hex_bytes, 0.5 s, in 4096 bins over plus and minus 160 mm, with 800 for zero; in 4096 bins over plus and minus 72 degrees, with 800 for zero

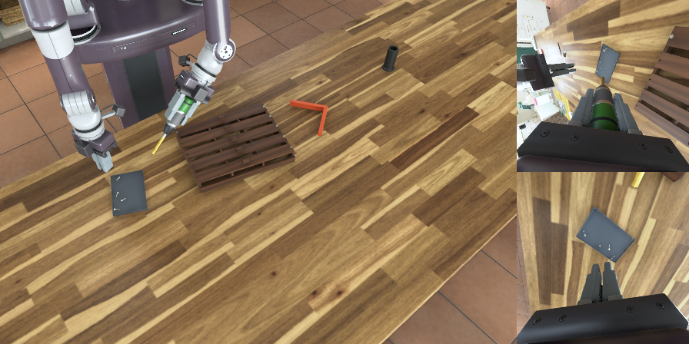R -398 871 735, 0 100 0, 88 0 -48, 8. L -217 815 859, -56 71 -44, 67 70 27, 34. Base. Camera 1022, 1 77 63, 100 -1 0

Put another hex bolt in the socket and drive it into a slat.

8118298D88028074DAE74800800800800800800FFF800800800
